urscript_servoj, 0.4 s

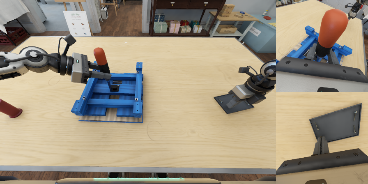R joints 19 76 -27 105 -105 86 10, 367 -423 32, 0 0 -100, 19 -98 0, 2. L joints 87 68 -101 115 -50 26 -55, 443 126 158, 30 -82 -49, -94 -34 0, 36. Torso joints 344. Base. Head 0 52. Camera 114 0 450, 62 0 -79, 0 -100 0
servoj([0.3232, 1.3245, -0.4707, 1.8326, -1.8283, 1.5000, 0.1800]) # right
rq_move(251) # right
servoj([1.5110, 1.1933, -1.7713, 2.0119, -0.8763, 0.4617, -0.9675]) # left
rq_move(172) # left
set_torso([0.344])
set_base([0.000, 0.000, 0.0000])
set_head([0.0011, 0.9087])

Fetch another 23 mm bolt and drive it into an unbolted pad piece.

servoj([0.3358, 1.3208, -0.4639, 1.8322, -1.8090, 1.5129, 0.1695]) # right
rq_move(254) # right
servoj([1.5164, 1.1927, -1.7703, 2.0147, -0.8787, 0.4636, -0.9595]) # left
rq_move(194) # left
